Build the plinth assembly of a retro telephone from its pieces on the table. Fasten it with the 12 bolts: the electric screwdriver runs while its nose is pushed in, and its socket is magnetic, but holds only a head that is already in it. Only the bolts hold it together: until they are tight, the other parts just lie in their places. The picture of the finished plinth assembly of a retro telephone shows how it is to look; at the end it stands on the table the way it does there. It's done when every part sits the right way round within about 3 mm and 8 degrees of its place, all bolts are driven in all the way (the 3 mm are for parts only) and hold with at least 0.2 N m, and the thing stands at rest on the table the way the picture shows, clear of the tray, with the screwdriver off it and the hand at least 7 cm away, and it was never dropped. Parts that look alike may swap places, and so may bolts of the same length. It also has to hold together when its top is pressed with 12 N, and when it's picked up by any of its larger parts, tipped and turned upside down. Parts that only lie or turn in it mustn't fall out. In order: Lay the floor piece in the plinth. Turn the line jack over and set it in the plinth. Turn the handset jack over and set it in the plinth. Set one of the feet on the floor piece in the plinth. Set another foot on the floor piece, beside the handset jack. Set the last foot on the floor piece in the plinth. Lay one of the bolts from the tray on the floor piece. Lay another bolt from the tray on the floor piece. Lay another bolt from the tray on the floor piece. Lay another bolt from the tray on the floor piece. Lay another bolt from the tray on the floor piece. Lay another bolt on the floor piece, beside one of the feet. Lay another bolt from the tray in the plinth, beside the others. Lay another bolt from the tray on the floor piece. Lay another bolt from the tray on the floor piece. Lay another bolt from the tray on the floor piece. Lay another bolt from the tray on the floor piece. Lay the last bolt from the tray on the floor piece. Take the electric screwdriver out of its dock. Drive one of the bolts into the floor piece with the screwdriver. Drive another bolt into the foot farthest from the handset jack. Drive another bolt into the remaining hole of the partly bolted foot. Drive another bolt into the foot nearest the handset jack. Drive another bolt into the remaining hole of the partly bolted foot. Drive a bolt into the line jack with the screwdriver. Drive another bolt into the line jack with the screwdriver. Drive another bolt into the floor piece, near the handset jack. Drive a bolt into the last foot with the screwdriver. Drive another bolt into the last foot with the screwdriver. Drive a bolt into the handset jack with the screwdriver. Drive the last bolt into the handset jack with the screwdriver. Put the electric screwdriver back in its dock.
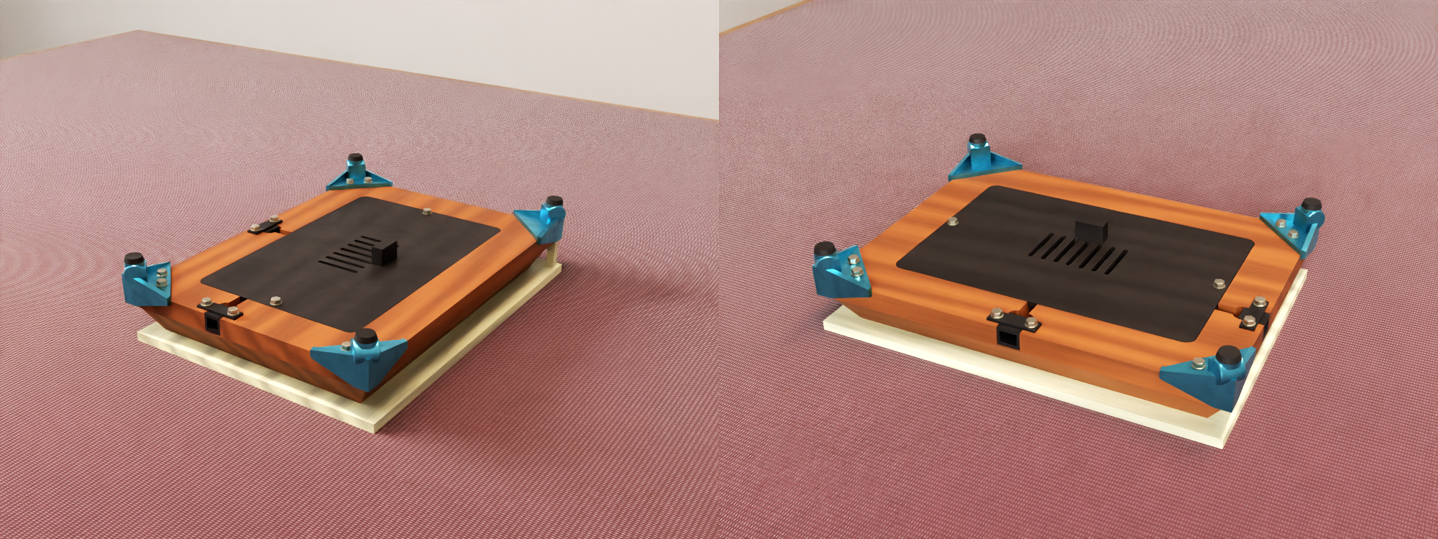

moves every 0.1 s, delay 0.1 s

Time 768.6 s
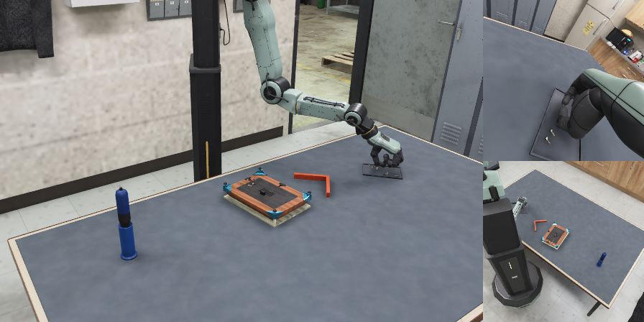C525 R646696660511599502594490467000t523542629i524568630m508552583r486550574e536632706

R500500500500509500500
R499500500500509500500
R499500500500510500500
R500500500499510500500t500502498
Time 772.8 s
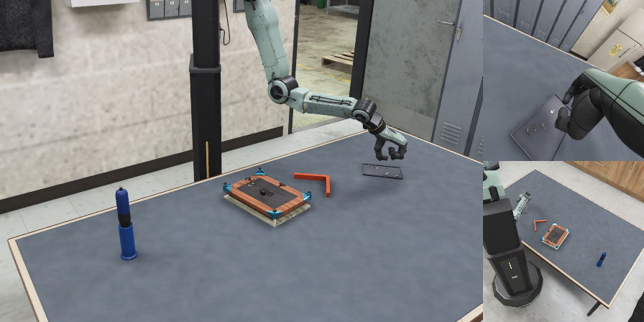C525 R647687658507600505599493509002t523541628i524571630m508552584r486550574e544629697

R501501498500483501500
R501502499500483501500m500500504
R502503499500483501500
R502504499500485501500m500501502
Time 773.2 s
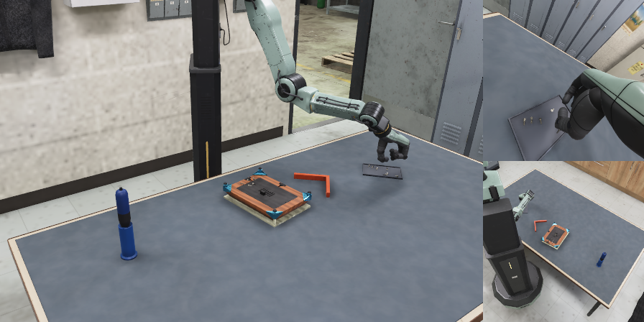C525 R647688658504600507594494535002t523540629i524572631m508551588r486549580e551624690

R501505499500488501500
R500505499500492501500
R500503499
hold
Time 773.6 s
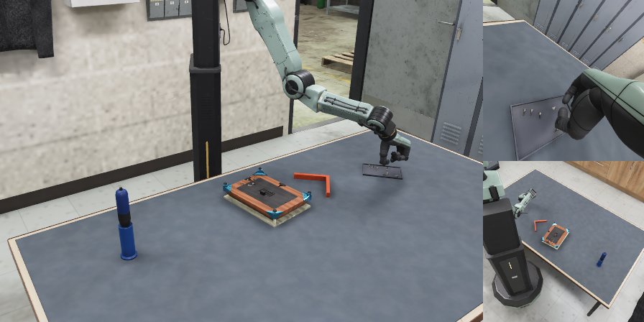C525 R647690657501600507585495552003t523540629i524572631m508552589r486549580e558620685

hold
hold
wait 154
R500498500
R499494500
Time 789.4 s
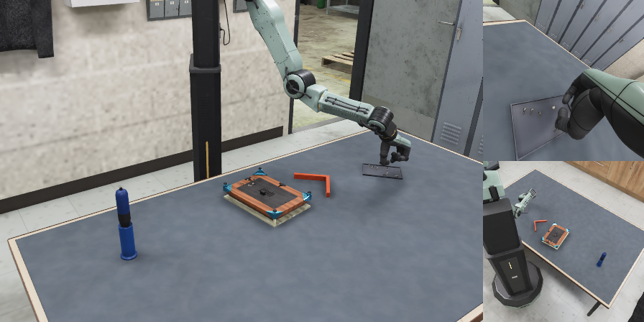C525 R647690657501600507585495552003t523540629i524572631m508552589r486549580e558619685

R499492500
R499493500
R500495501
hold
